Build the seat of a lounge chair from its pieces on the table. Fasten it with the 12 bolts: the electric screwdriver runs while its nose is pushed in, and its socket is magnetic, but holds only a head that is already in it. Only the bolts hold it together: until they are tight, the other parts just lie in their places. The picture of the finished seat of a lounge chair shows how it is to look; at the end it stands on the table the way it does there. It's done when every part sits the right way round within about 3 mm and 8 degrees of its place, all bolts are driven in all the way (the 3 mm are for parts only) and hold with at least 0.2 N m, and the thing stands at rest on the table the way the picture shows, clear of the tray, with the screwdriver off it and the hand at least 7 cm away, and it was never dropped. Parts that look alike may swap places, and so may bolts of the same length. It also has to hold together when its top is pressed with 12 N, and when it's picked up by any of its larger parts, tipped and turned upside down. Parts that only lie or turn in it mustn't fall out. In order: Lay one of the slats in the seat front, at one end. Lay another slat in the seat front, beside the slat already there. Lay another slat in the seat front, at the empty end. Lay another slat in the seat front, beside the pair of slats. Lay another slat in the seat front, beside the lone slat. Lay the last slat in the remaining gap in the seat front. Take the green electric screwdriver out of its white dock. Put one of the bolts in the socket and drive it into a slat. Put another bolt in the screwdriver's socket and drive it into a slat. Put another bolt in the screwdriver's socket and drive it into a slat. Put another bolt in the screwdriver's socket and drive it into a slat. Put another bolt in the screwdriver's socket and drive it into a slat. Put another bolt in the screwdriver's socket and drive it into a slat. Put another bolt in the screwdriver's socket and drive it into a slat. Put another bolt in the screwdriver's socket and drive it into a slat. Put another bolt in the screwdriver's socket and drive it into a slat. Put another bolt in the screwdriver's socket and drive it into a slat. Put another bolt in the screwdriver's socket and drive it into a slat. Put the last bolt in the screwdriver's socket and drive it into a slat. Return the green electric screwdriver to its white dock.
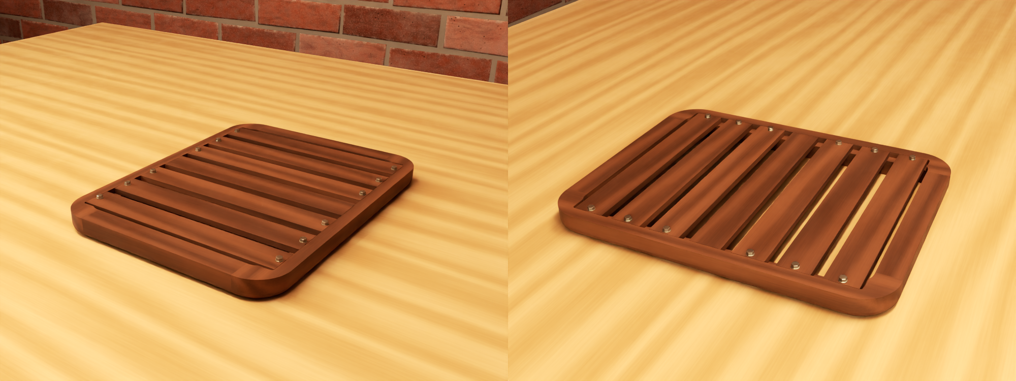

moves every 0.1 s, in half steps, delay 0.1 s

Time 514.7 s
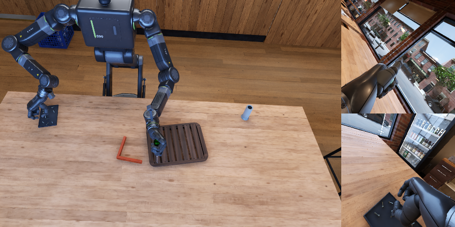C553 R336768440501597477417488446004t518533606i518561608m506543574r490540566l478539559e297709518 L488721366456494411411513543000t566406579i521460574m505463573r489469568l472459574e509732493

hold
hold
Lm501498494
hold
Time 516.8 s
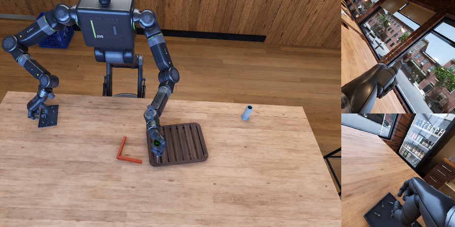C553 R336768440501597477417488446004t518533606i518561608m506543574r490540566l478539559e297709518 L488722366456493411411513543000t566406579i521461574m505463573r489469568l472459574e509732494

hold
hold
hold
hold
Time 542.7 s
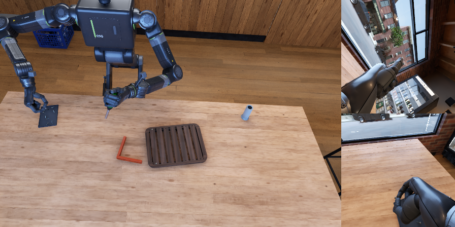C553 R350746441561579492462520410000t519540606i519553607m506545563r490543556l478542551e287691532 L430683424409460497492512599000t566406579i521461574m505464572r489470567l472460574e514739505

R512486500498486487500 L421464554486528500500
R514488500498486487500 L421462554486530497500e473488463
R514488500498486487500 L422464556486530497500e474486460
R513490501498486487500 L425462557486528497500r500498495
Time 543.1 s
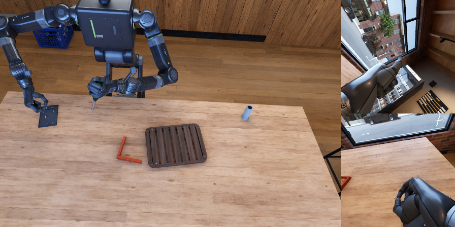C553 R353744441568573497473522406000t519540606i519553607m506545563r490543556l478542551e287691532 L414676435410461519511522597000t566406579i521461574m505464572r489470567l472460574e507738499

R514488500498486487500 L427462557484528498500
R514486500498486487500e502498492 L429462556484528498500e462482460
R514486500500484486500 L427466557484528498500
R512484500499484484500 L426466558486528497500
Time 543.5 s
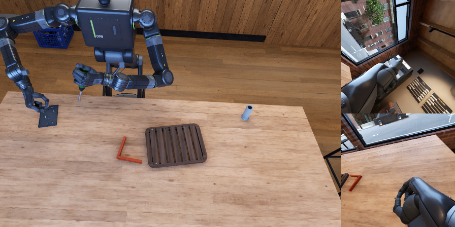C553 R355741441574567504485523404000t519540606i519553607m506545563r490543556l478542551e288691531 L399670448416464540530531590000t566406579i521461574m505464572r489470567l472460574e499735492

R513486501499484484500 L426468555486528497500
R514486500497484485500 L435470547489524498500
R516488502497484485500 L451478535492516498500
R517486501499484484500 L474486522494508499500
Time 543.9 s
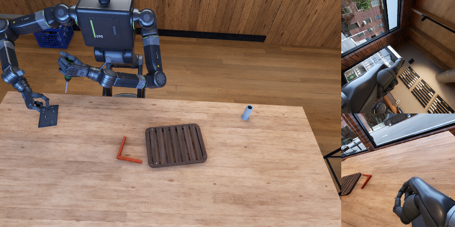C553 R357739441580558512498523403000t519540606i519553607m506545563r490543556l478542551e288694529 L387665457423468555544537582000t566406579i521461574m505464572r489470567l472460574e489732486

R517486501499482484500
R519486500499482484500
R517486501499482484500 L504496502497500499500
R518484502500480481500
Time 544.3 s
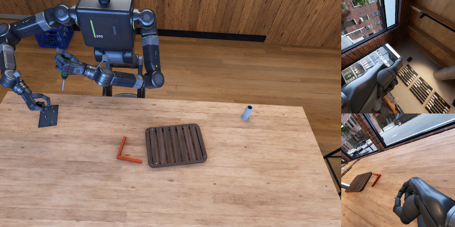C553 R360736441584549522512522403000t519540606i519553607m506545563r490543556l478542551e290699526 L385665458424469557545538581000t566406579i521461574m505464572r489470567l472460574e488732485

R520484501500480481500
R522484500499480479500
R522484500498480482500
R524482501498480482500
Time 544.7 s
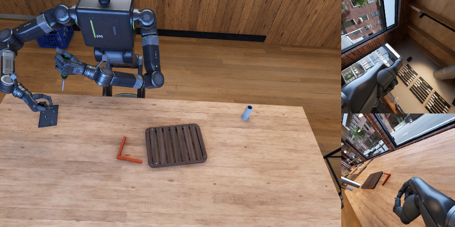C553 R363733442586538533528518406000t519540606i519553607m506545563r490543556l478542551e294704521 L385665458424470557545538581000t566406579i521461574m505464572r489470567l472460574e488731485

R526480500500480481500 L504498502497500499500
R527480501499480479500
R525478502499480479500
R530472506498480482500
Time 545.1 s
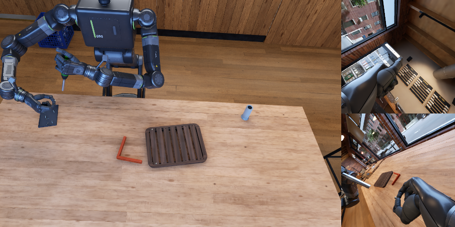C553 R368729442585527545543513410000t519540606i519553607m506545563r490543556l478542551e298710516 L386665458424470557545538581000t566406579i521461574m505464572r489470567l472460574e488732485

R539468508498480482500
R543462510498480482500
R543462510499484484500 L502496503
R534466509499490491500
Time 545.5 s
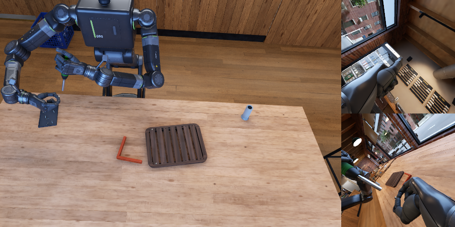C553 R375723443582518555555506417000t519540606i519553607m506545563r490543556l478542551e303713510 L386665458424470557545538581000t566406579i521461574m505464572r489470567l472460574e488732485

R527474509501496497500e502492492
R516480506
R509488503
R508492502
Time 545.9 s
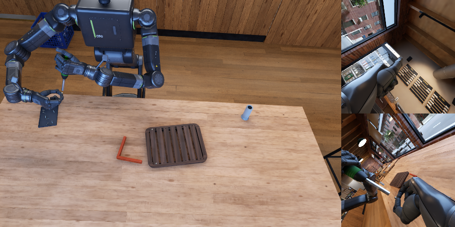C553 R378719444581516557557505418000t519540606i519553607m506545563r490543556l478542551e303712509 L385665458424470557545538581000t566406579i521461574m505464572r489470567l472460574e488731485

R508494502
hold
hold
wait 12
Rt499505497
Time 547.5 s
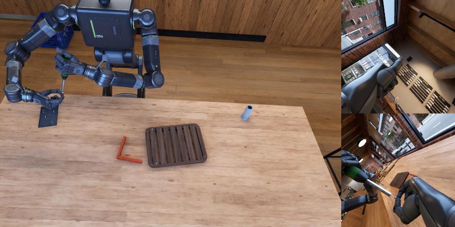C553 R379718444581516557556505418000t519540606i519553607m506545563r490543556l478542551e303712509 L385665458424470557545538581000t566406579i521461574m505464572r489470567l472460574e488731485

hold
hold
Rt500505497
hold
hold
